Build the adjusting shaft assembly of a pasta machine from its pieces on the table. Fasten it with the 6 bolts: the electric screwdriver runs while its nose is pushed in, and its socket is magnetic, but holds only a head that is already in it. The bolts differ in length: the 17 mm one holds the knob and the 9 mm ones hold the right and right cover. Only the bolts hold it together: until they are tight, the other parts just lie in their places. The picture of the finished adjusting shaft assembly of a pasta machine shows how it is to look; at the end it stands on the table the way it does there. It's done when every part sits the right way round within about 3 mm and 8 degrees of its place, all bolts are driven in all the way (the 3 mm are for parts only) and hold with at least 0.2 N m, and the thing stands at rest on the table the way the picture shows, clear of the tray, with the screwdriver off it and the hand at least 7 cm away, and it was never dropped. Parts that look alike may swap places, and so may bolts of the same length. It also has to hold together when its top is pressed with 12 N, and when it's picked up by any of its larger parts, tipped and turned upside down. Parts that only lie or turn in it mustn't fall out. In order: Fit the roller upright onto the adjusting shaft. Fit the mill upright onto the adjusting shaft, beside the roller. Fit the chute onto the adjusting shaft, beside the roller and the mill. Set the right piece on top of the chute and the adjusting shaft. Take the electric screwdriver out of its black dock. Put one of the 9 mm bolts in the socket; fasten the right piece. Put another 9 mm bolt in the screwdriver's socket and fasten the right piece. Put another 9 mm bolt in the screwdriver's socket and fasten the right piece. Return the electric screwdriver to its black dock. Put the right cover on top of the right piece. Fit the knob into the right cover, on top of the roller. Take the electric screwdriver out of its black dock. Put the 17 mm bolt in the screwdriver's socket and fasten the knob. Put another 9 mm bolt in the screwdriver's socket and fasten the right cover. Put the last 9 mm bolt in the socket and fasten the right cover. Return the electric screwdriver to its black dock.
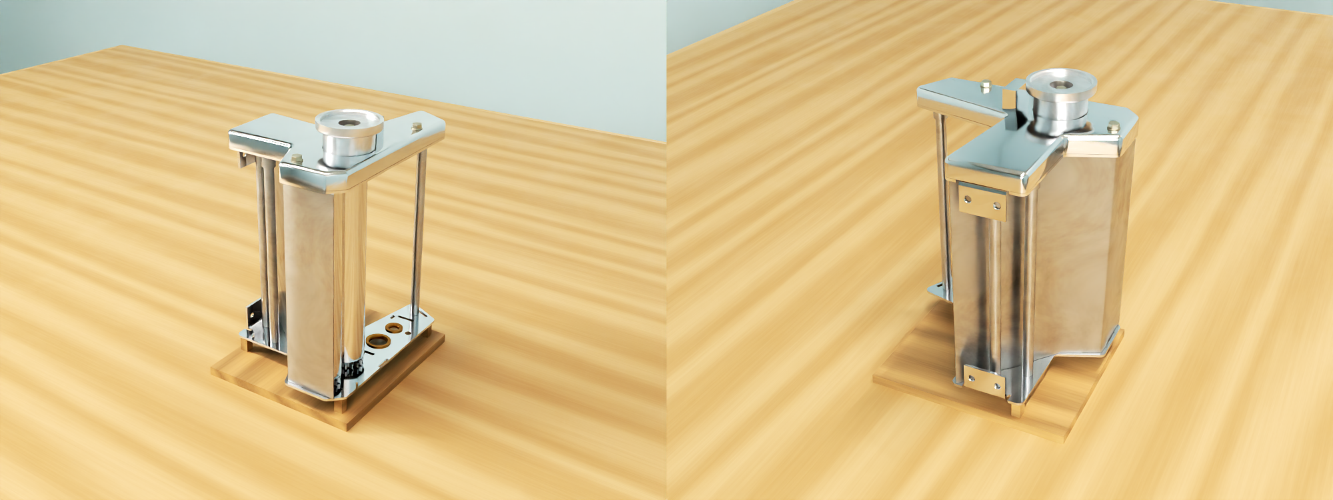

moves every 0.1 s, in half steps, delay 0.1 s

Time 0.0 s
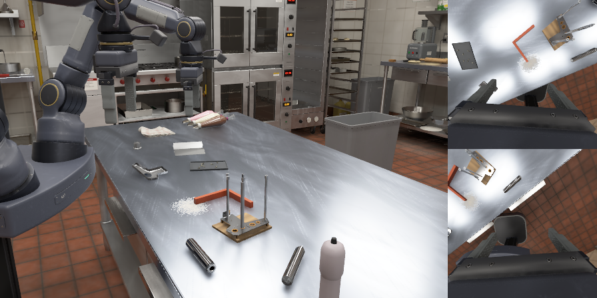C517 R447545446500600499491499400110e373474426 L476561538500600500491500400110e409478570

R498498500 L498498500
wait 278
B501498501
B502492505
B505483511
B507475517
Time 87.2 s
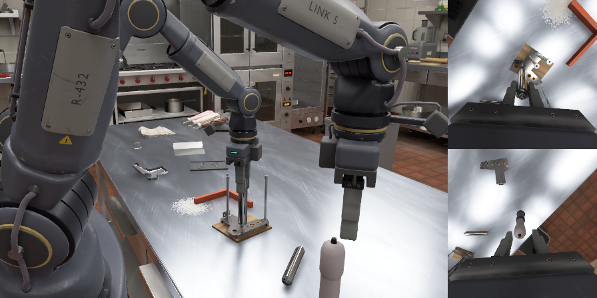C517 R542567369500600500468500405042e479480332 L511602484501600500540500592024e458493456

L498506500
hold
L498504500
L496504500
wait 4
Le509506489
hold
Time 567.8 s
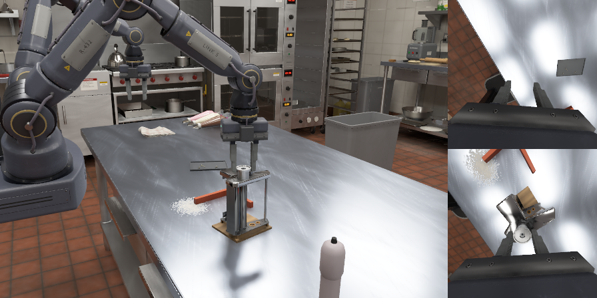C517 R511588483500600500599500513038e451484462 L416567623500600500600500494047e355470592

R496500494
R498500494
hold
R500500500
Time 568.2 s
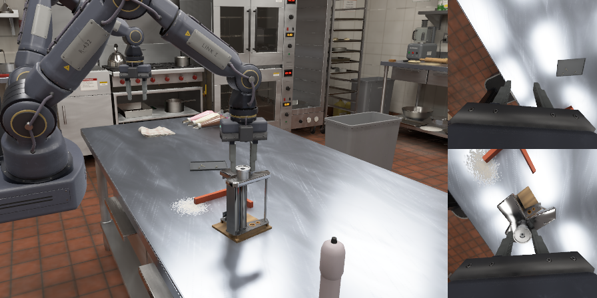C517 R511588483500600500599500513038e451484461 L416567623500600500600500494047e355470592

hold
hold
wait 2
Re507506483
hold
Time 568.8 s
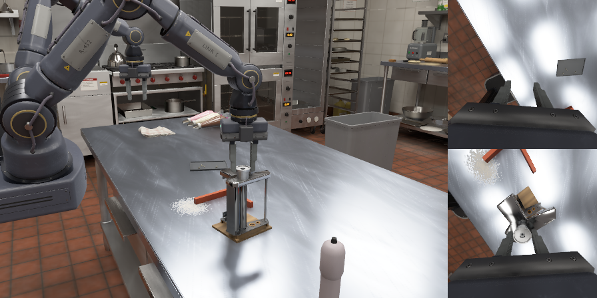C517 R511588483499600500599501513038e451484462 L416567623500600500600500494047e355470592

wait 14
R498502498
hold
R500504498
hold
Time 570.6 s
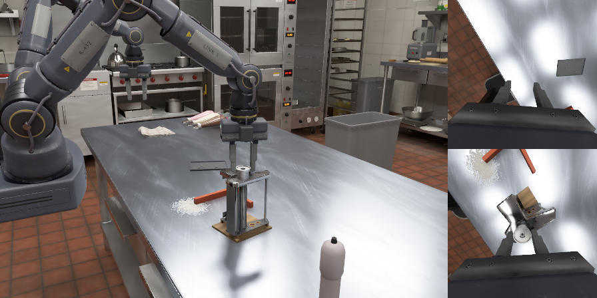C517 R511588483500600500599500513038e451484459 L416567623500600500600500494047e355470592

hold
R498502498
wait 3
R498504498
hold
hold
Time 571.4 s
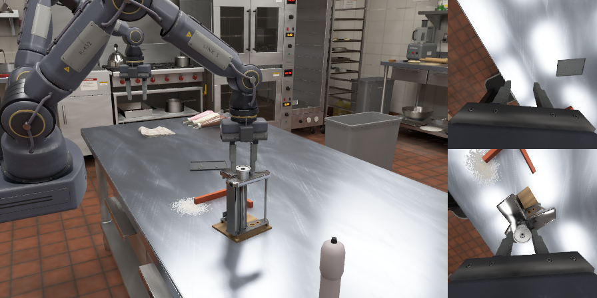C517 R511588483500600500599500513038e451485459 L416567623500600500600500494047e355470592

hold
hold
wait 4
Re505508490
hold
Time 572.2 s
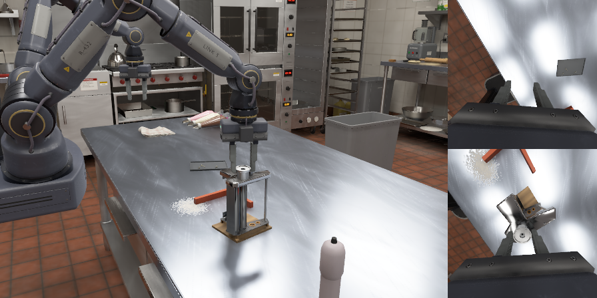C517 R511588483500600500599500513038e451485458 L416567623500600500600500494047e355470592

hold
hold
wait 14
R500502500500500502500
R500502500497500508500
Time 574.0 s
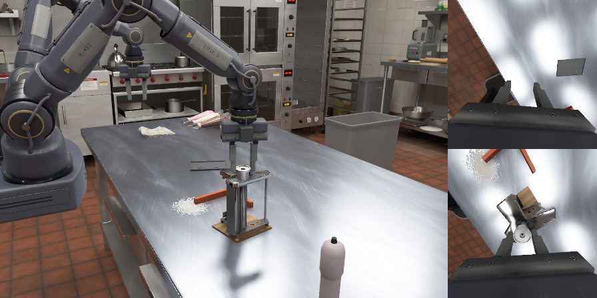C517 R511588483500600500599500513038e452485458 L416567623500600500600500494047e355470592

R500500500495500512500
hold
R500502498500496502500
R498502500500486500500
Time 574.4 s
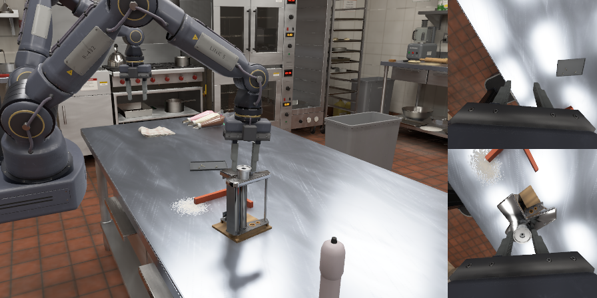C517 R512588483494600498599506513038e454487459 L416567623500600500600500494047e355470592

R498500500500482500500
R496500502
R494500500500500500500
R496500498500514500500
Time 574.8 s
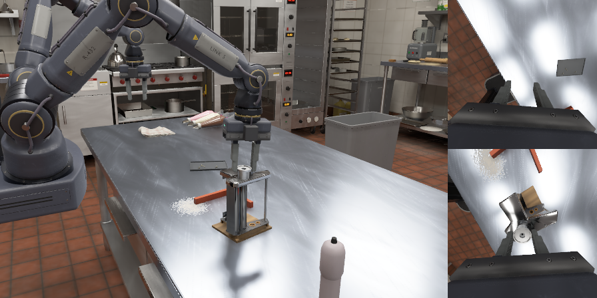C517 R512588483494600497597506522038e454487459 L416567623500600500600500494047e355470592

R498500496500522500500
R500500498500524502500
R502500500498520500500
R500500502
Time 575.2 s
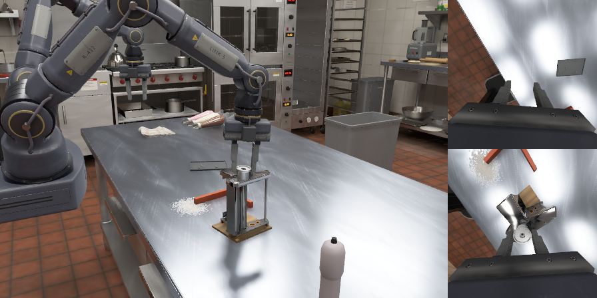C517 R512588483493600498600507506038e454487459 L416567623500600500600500494047e355470592

R498500502500496498500
R496500500502482500500
R494500498502478500500
R496500498500490500500
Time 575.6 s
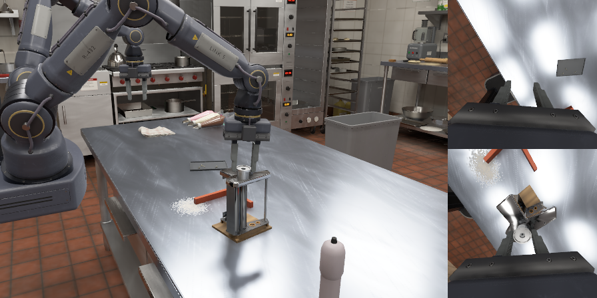C517 R511588483494600498599506514038e454487459 L416567623500600500600500494047e355470592

R498500498500500500500
R500500498500504502500
hold
hold
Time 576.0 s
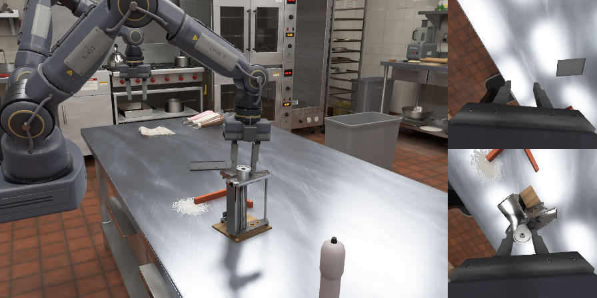C517 R512588483493600498599507513038e454488459 L416567623500600500600500494047e355470592

hold
Re503504492
hold
hold
hold
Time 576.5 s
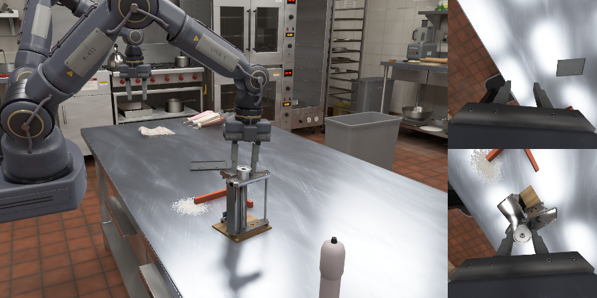C517 R512588483493600498599507513038e454488458 L416567623500600500600500494047e355470592

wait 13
R498500500
hold
hold
R498500502
R496500500500494500500
R496502500500484500500
R496500498500482500500
